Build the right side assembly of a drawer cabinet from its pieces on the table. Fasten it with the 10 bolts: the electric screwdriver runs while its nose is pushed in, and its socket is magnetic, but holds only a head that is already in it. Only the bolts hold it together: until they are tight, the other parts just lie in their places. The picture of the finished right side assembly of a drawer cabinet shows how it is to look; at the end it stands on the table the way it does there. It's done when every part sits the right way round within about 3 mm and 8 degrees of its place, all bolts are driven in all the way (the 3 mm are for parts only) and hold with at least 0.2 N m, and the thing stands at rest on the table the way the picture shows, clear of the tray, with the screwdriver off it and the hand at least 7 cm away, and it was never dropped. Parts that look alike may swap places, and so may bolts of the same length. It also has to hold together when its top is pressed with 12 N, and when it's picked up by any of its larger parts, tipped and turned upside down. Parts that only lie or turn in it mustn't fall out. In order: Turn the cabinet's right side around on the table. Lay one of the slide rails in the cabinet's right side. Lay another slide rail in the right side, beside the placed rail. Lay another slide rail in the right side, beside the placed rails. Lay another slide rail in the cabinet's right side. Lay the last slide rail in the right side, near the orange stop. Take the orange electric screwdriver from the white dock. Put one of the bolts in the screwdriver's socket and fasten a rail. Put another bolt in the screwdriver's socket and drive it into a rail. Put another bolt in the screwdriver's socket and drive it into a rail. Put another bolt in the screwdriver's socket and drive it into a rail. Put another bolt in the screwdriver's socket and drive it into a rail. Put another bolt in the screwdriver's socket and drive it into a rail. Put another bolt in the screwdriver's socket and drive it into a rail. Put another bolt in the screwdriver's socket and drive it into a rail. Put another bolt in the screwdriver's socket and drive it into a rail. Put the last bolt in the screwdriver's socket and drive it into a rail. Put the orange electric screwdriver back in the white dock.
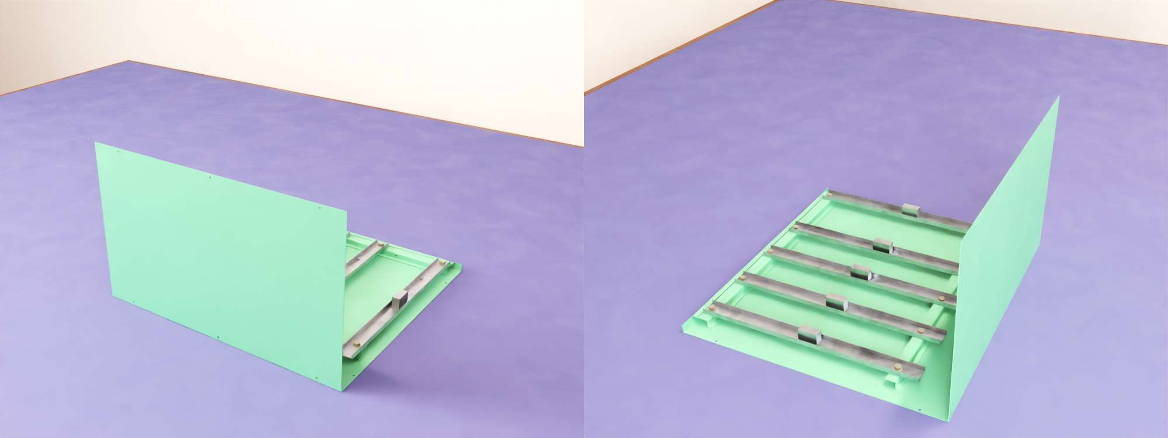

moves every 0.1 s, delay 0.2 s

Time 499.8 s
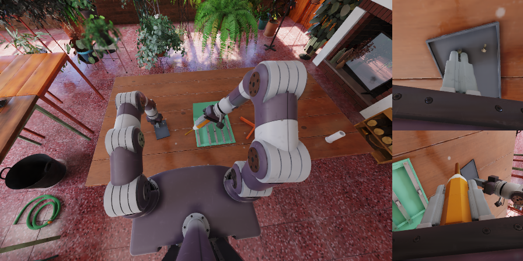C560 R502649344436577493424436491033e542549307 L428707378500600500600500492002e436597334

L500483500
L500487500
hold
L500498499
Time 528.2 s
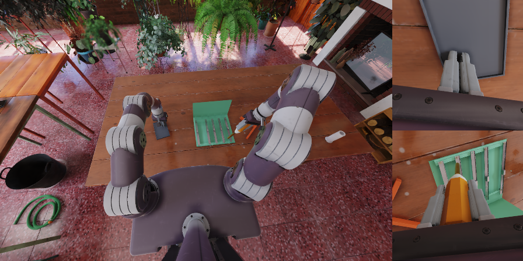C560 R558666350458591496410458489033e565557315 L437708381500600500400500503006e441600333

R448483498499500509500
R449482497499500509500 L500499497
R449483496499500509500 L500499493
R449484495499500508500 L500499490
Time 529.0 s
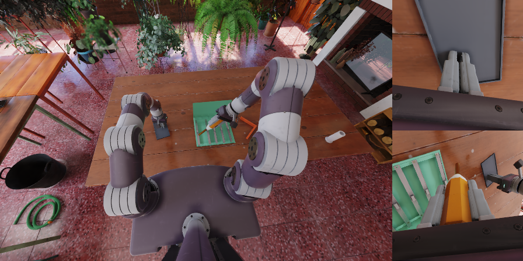C560 R513652346440579494421439491033e547550310 L437708376500600500400500503006e441597332

R470490493500500504500 L499499490
R481493495 L500499492
L500499496
L500499498500500500515
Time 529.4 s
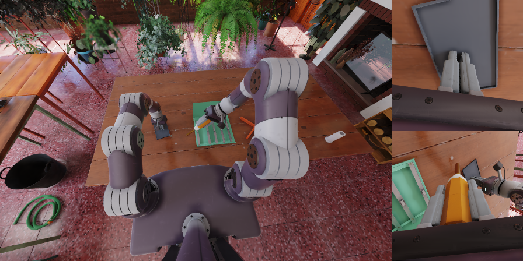C560 R502649344436577493424436491033e542548308 L437708373500600500400500503006e441595331

L500499499500500500503
hold
hold
hold
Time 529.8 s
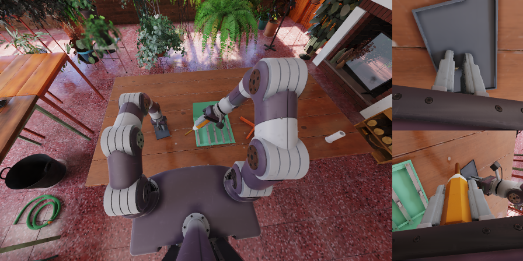C560 R502649344436577493424436491033e541548307 L437708373500600500400500503008e441595331

hold
R500498499 L501499502
L501499506
L501499510
L501500511
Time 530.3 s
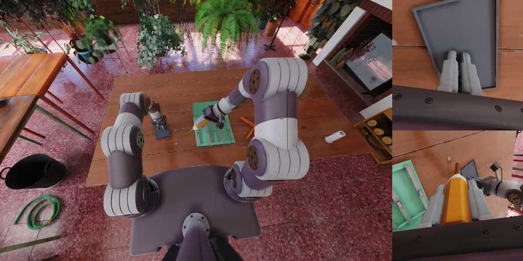C560 R502649344436577493424436491033e541548307 L437708375500600500400500503008e441596331

L500500510
L500499510
L500499509
hold
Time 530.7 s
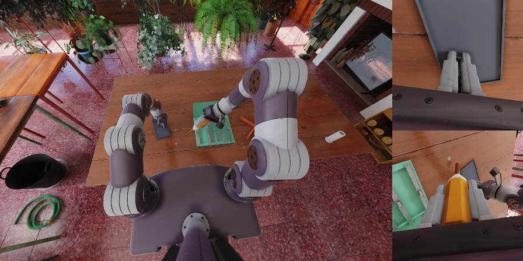C560 R502649344436577493424436491033e541548307 L437708379500600500400500503008e441599333

hold
hold
hold
hold
hold
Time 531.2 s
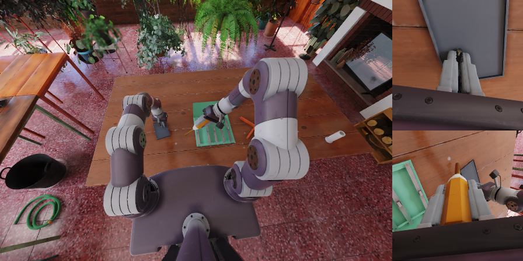C560 R502649344436577493424436491033e541548307 L437708380500600500400500503008e442600333

hold
L500500499
L500501499500500500503
L500501499500500500503
L500501499500500500496
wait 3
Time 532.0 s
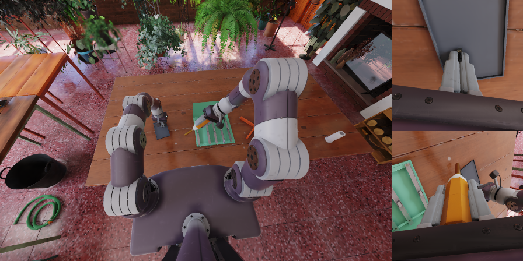C560 R502649344436577493424436491033e541548308 L437708381500600500400500503004e442600333

L500501499500500500495
hold
hold
hold
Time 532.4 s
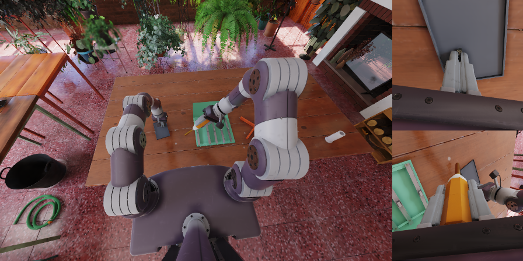C560 R502649344436577493424436491033e541548308 L437708381500600500400500503002e442600333

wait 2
L501500499
L501499498
L501497498
L500492498
L500487498
L500483499
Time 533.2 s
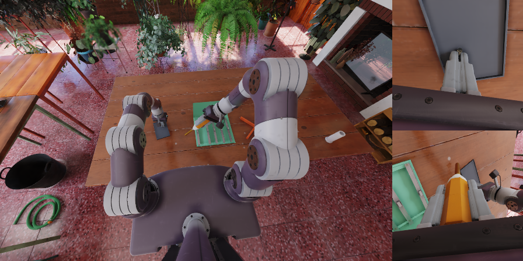C560 R502649344436577493424436491033e541548307 L437708380500600500400500503002e442599333

L501484499
L501490499
L500496499
hold
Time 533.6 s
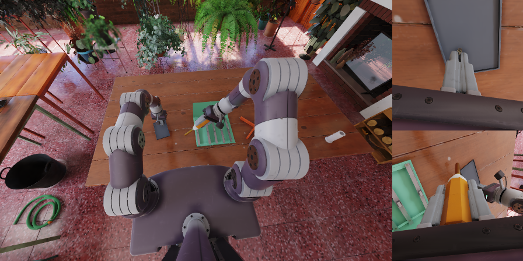C560 R502649344436577493424436491033e541548307 L438702380500600500400500503002e442594332

hold
hold
hold
L503496494500494499500
L506491487500487497500
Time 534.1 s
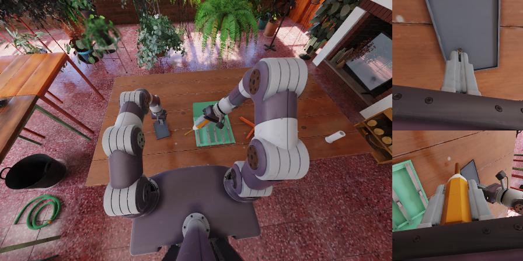C560 R502649344436577493424436491033e541548307 L437702380500600500400500503002e442594332

L512489478499476493500
L518492468498465489500
L523495463496459485500
L524496461494457482500
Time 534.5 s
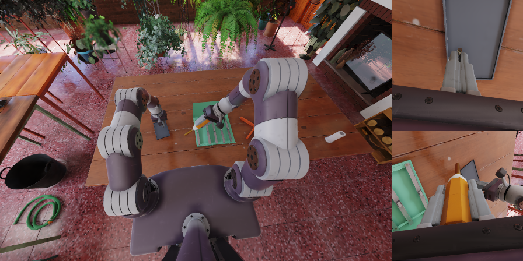C560 R502649344436577493424436491033e541548307 L442699372509600501405509470002e441586328

L524496460491456480500
L523496460489456479500
L523496460486457479500
R500499499 L524495460483459480500
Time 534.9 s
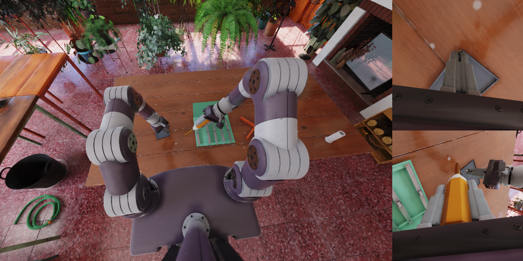C560 R502649344436577493424436491033e541548308 L454697353537593504455522414002e438581323

R494505498 L523494464483464483500
R486514497 L521493469484469486500
R481521497 L518491479488479491500
R479524497 L516489489493489495500
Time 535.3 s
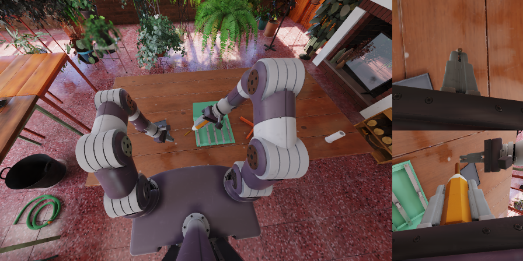C560 R499652344436577493424436491033e540550310 L462695341553584507502507400002e435580318

R482520497 L511491496497496498500
R488514497
R494507498
R498501498
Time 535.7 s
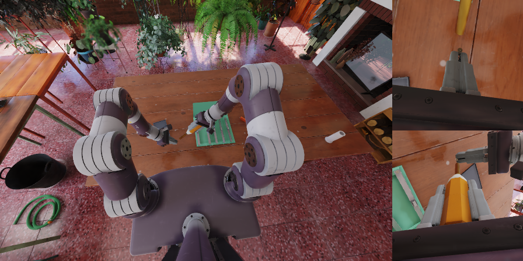C560 R492661343436577493424436491033e535556314 L466692338556582507512500401002e437577317

hold
hold
hold
hold
